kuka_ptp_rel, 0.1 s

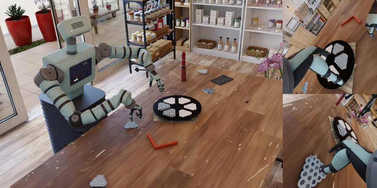R joints 59 18 -40 89 82 -96 16, 500 41 39, -3 -11 -99, 29 95 -12, 34, tips 13 7 104, 12 71 106, 5 37 62. L joints 43 70 -23 124 83 -93 71, 503 261 146, 0 0 -100, -98 18 0, 81, tips 13 10 103, 18 -88 105, 4 -89 105. Torso joints 184. Base. Camera 1438 -1087 1007, -54 69 -48, 81 59 -7

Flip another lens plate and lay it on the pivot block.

R: PTP_REL {A1 0.57, A2 0.40, A3 0.08, A4 0.76, A5 0.81, A6 -0.85, A7 1.32}
R: GRIP(33.7)
R: SET_thumb({thumb_x 0.0, thumb_y -1.1, thumb_z 0.5})
R: SET_index({index_x 0.2, index_y 1.1, index_z 0.4})
L: PTP_REL {A1 1.11, A2 -0.96, A3 -1.40, A4 0.33, A5 -0.76, A6 -1.35, A7 2.41}
